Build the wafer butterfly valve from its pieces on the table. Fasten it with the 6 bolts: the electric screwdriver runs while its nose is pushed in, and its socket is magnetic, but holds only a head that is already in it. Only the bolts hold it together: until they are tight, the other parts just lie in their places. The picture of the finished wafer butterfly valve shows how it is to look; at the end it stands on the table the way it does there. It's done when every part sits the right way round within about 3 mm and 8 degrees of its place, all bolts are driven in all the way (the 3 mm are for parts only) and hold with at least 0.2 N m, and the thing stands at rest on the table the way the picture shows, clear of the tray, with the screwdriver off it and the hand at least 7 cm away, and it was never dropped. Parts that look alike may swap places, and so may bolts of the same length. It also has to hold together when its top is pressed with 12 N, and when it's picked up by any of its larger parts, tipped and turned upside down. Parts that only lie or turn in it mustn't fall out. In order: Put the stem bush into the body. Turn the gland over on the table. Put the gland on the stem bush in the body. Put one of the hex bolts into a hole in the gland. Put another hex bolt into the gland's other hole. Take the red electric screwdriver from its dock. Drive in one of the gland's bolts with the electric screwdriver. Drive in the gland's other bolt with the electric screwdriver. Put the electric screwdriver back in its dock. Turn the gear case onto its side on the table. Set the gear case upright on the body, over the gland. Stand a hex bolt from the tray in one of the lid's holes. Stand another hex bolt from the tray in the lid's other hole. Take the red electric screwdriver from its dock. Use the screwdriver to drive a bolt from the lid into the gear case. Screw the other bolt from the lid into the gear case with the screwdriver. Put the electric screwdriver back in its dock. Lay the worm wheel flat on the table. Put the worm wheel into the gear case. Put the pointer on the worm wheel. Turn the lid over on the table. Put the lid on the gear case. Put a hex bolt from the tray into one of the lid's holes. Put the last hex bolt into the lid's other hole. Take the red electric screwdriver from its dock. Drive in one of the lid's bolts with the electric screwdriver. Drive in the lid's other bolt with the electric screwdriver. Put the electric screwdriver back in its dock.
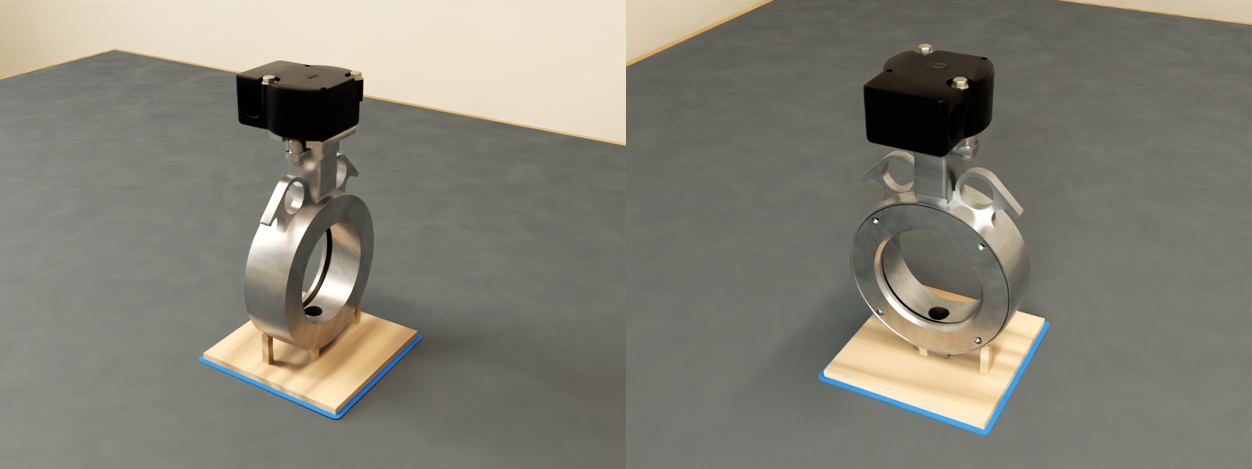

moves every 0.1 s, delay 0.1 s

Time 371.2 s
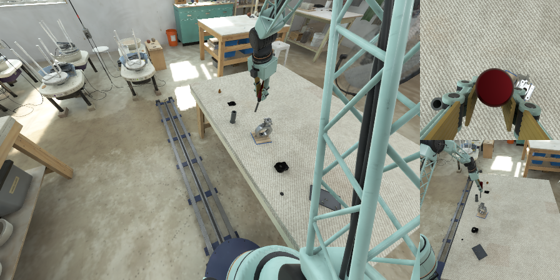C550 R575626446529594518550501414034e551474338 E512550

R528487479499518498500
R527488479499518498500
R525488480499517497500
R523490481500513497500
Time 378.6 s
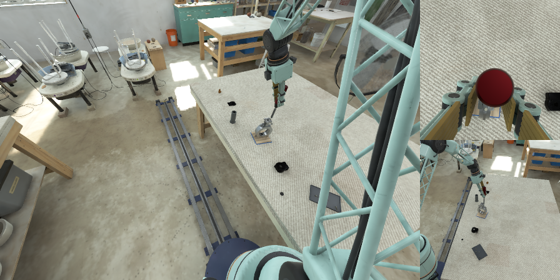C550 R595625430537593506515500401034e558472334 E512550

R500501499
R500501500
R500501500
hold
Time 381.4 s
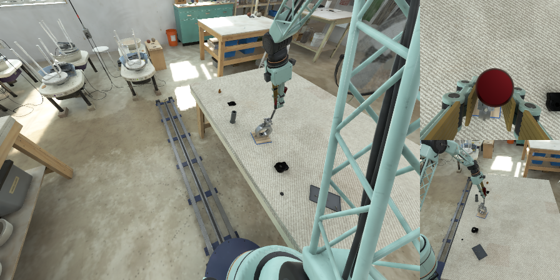C550 R595627430537593506515500401034e558473335 E512550

hold
R500500500
R500500500
hold
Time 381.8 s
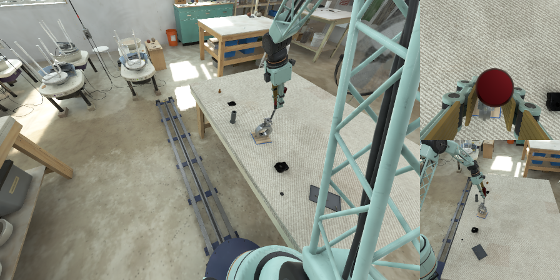C550 R595628430537593506515500401034e558473336 E512550

R499499499
R499499499
hold
hold
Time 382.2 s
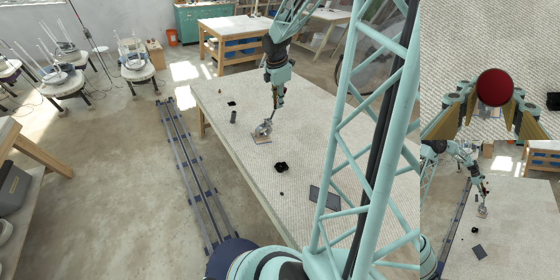C550 R595628430537593506515500401034e558473335 E512550

hold
hold
hold
hold
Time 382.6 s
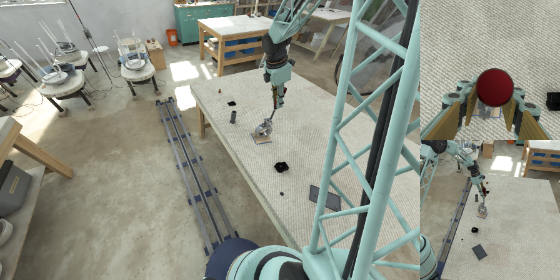C550 R595628430537593506515500401034e558473335 E512550

hold
hold
R499501500
R499503500
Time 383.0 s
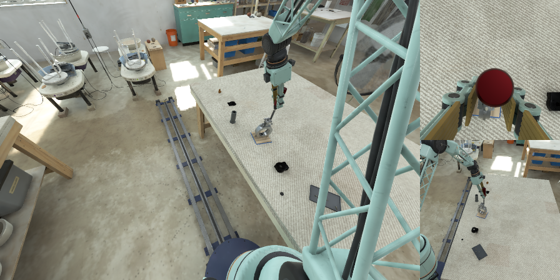C550 R595628430537593506515500401034e558473335 E512550

R500505500
R500507500
R500507500
R500504500
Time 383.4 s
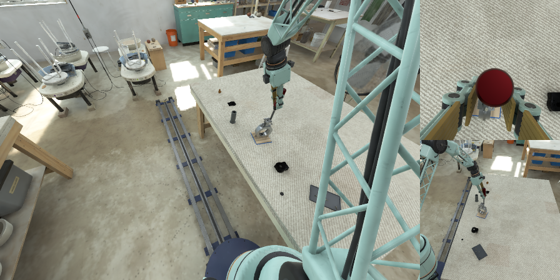C550 R595629430537593506515500401034e558474337 E512550

hold
R500505500
hold
hold
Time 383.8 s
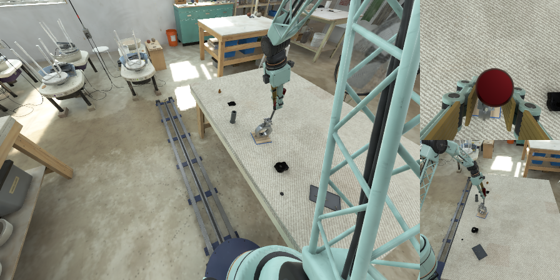C550 R595629430537593506515500401034e558474337 E512550

R500505500
hold
R500505500
hold
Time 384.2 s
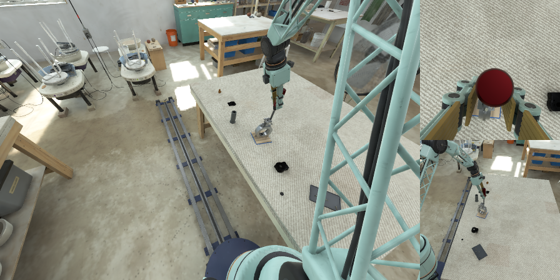C550 R595630430537593506515500401034e558474337 E512550

R500505500
R500506500
hold
hold
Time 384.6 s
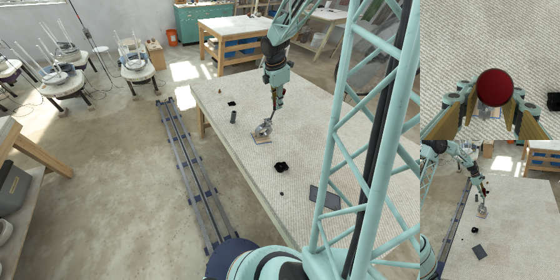C550 R595630430538593506515500401034e558474337 E512550

hold
hold
hold
R500506500
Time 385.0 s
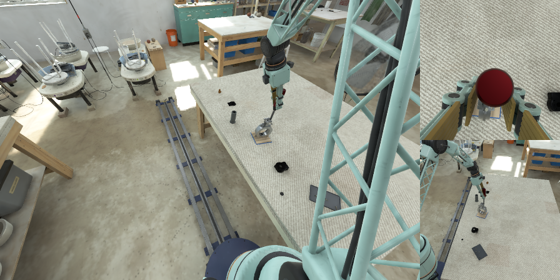C550 R595630430538593506515500401034e558474337 E512550

hold
hold
hold
hold
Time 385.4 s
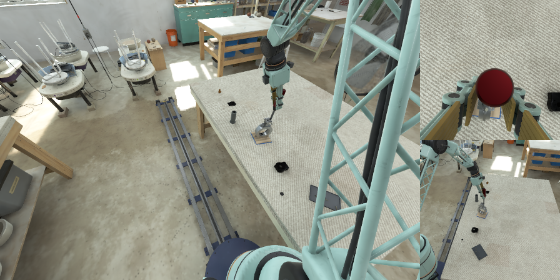C550 R595630430538592506515500401034e558474337 E512550

hold
hold
R500505500
hold
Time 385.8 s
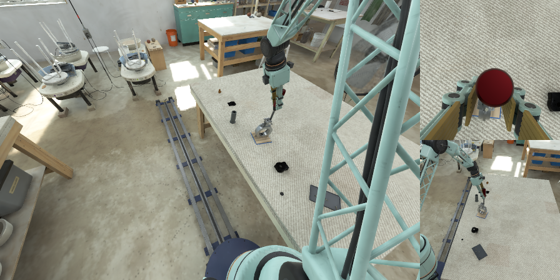C550 R595630430538593506515500401034e558474337 E512550

R500505500
hold
R500505500
hold
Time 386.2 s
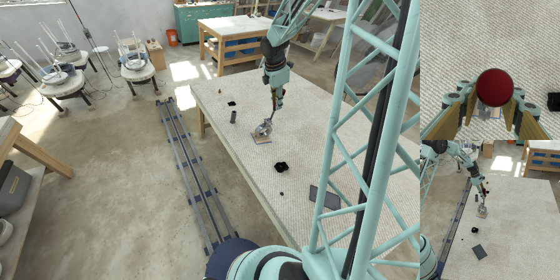C550 R595630430538593506516500401034e558474337 E512550

hold
hold
hold
hold
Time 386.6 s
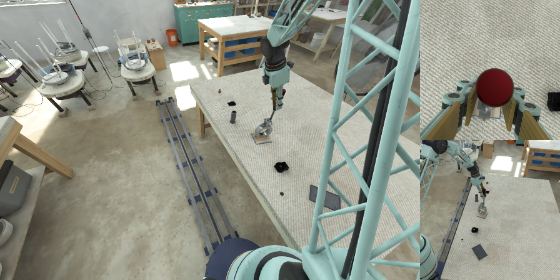C550 R595630430537593506515500401034e558474337 E512550

hold
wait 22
R500501500
R501496500
R500491499
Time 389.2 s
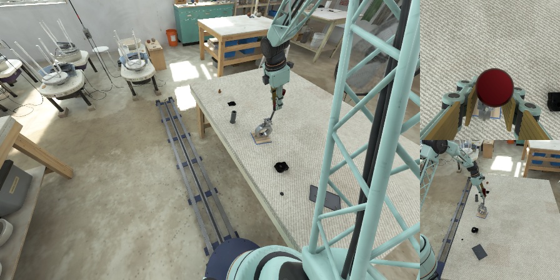C550 R595630430537593506515500401034e558474337 E512550

R499488499
R497482499
R496481499
R490482499
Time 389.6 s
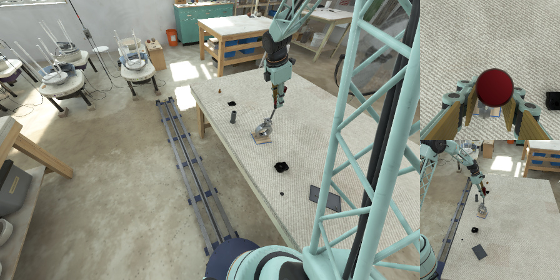C550 R594625430537593506515500401034e557471334 E512550

R483483498
R481488498
R484494498
R490500498
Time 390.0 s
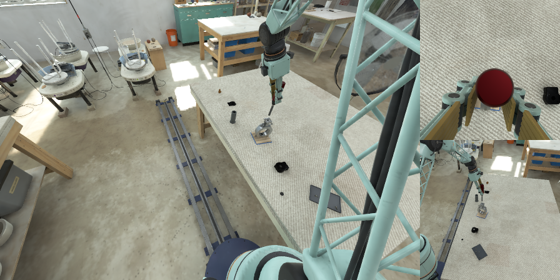C550 R588619429537593506515501401034e554468330 E512550

R494505499
R498505499
hold
hold
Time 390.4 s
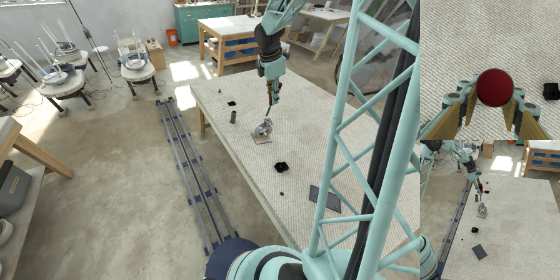C550 R585620429537593506515500401034e553469331 E512550

hold
hold
hold
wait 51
R500502500
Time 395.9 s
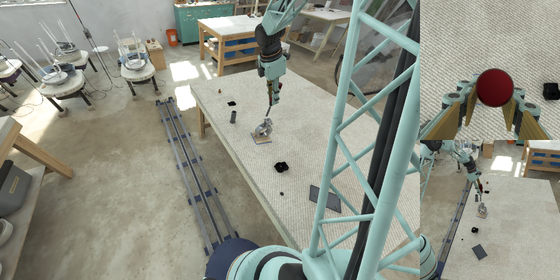C550 R586620428537593506515500401034e553469331 E512550

R500507499
R501510498
R501508498
R500505499
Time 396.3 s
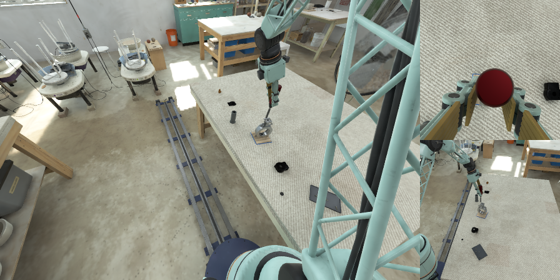C550 R586623428537593506515500401034e553470332 E512550

R499504500
R500503500
R500502500
R500501500
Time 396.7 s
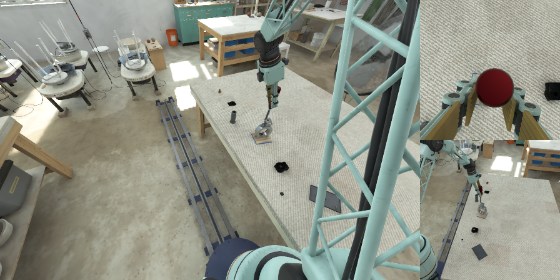C550 R586626428537593506515500401034e553471333 E512550

hold
R500500500
R500500500
hold
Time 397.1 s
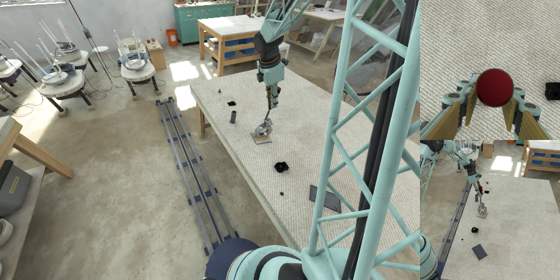C550 R586626428537593506515500401034e553471333 E512550

R500500500
hold
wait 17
R499500499
hold
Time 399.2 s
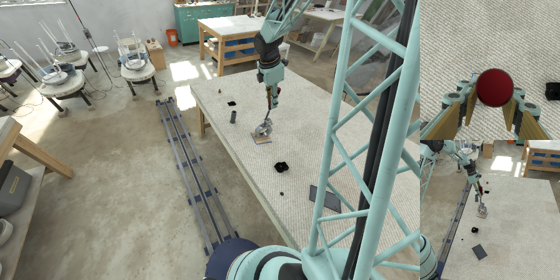C550 R586627428537593506515500401034e553471334 E512550

R499501500
hold
R500501500
hold
